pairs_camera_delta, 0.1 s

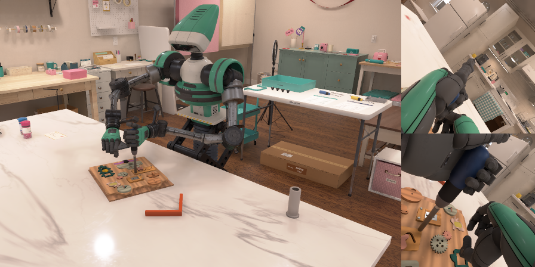R -363 107 1525, 4 100 -1, 14 -2 -99, 3, tips 17 34 106, 18 60 108, 7 44 74, -9 40 66, -21 39 60. L -344 -3 1474, -97 1 -24, -23 -30 92, 0, tips 65 -95 79, 22 -37 73, 5 -36 73, -11 -29 66, -28 -39 71. Base. Camera 713, 2 -94 -34

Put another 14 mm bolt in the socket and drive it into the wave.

R: position x=+0 y=+1 z=+0 grip=-1 thumb thumb_x=+0 thumb_y=+0 thumb_z=+0 index index_x=+0 index_y=+0 index_z=+0 middle middle_x=+0 middle_y=+0 middle_z=+0 ring ring_x=+0 ring_y=+0 ring_z=-1 little little_x=+0 little_y=+0 little_z=+0 | L: position x=+1 y=+6 z=+2 rotation rx=+0.0 ry=-0.2 rz=+0.5 thumb thumb_x=-1 thumb_y=+0 thumb_z=+0 index index_x=+0 index_y=-2 index_z=-5 middle middle_x=+0 middle_y=-2 middle_z=-7 ring ring_x=+0 ring_y=-3 ring_z=-6 little little_x=+0 little_y=-1 little_z=-2
